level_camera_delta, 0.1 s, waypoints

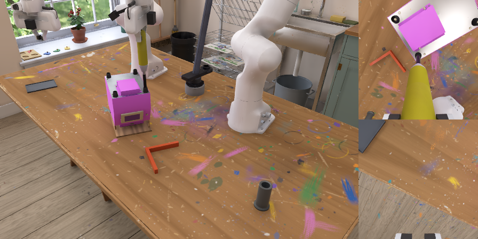R -584 407 1285, 0 100 -1, 96 -1 -29, 12. L -132 331 1059, 1 100 0, 21 0 98, 33. Camera 735, 0 54 84, 100 0 0

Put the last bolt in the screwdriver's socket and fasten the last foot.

L500500500500501500467
